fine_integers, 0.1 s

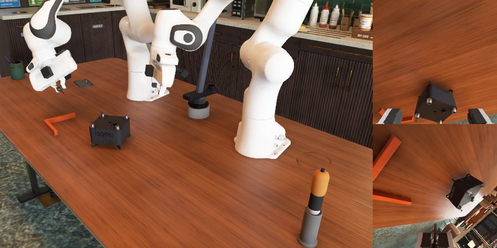R 488 -293 921, -3 65 -76, -62 58 52, 8. L 256 40 955, 16 -7 -99, 38 93 0, 80. Camera 975 980 1368, -61 -66 -43, -74 67 1
48840,-29275,92098,-9294,26153,9781,836,25582,4042,95474,5688,29177,-508,7968

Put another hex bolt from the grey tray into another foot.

46741,-25259,92154,-11162,25081,9253,638,25597,4030,95467,5686,29169,-509,7968
